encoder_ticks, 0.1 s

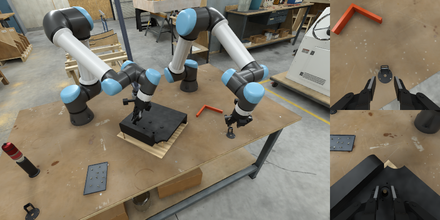R joints 36 12 110 101 108 -39, 372 -120 121, -10 -46 -88, -98 20 1, 22. L joints -3 27 93 105 100 148, 632 359 91, -28 15 -95, 50 87 -1, 40. Camera 1076 -218 724, -72 29 -63, 41 91 -5
2458,2184,3302,3194,3280,1602,22,2009,2357,3105,3240,3183,3733,40

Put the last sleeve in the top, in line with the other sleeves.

2459,2187,3306,3202,3280,1602,0,2009,2357,3104,3240,3182,3733,40
